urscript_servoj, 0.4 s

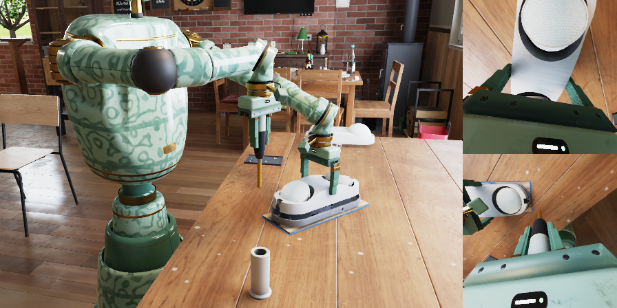R joints 97 17 -90 93 126 -110 128, 470 -33 245, 0 0 -100, -29 -96 0, 30. L joints 74 15 -77 58 98 -100 -46, 584 126 86, 0 -1 -100, -88 48 -1, 103. Torso joints 335. Base. Camera 879 -919 542, -46 83 -32, 88 48 -2
servoj([1.6883, 0.2975, -1.5637, 1.6206, 2.1904, -1.9228, 2.2392]) # right
rq_move(186) # right
servoj([1.2857, 0.2599, -1.3381, 1.0038, 1.7127, -1.7488, -0.8095]) # left
rq_move(16) # left
set_torso([0.335])
set_base([0.000, 0.000, 0.0000])

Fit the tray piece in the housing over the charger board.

servoj([1.6901, 0.2980, -1.5636, 1.6225, 2.1922, -1.9235, 2.2408]) # right
rq_move(255) # right
servoj([1.2793, 0.2523, -1.3407, 0.9928, 1.6950, -1.7363, -0.8244]) # left
rq_move(40) # left
set_base([0.000, 0.000, -0.0003])
